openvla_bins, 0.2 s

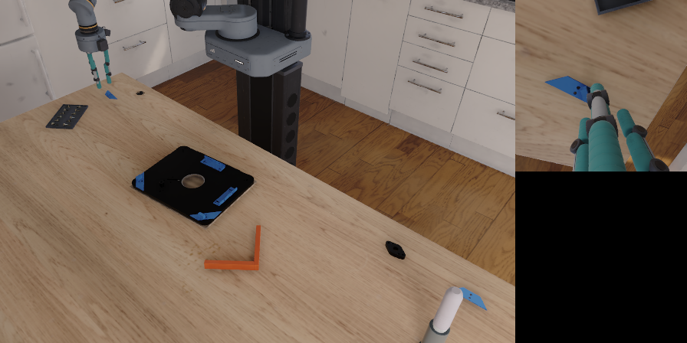R -591 -343 1729, 0 77 64, -92 25 -30, 38. Base. Camera 1651, 0 -77 -64

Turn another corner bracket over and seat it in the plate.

128 128 128 128 128 128 75 128 141 128
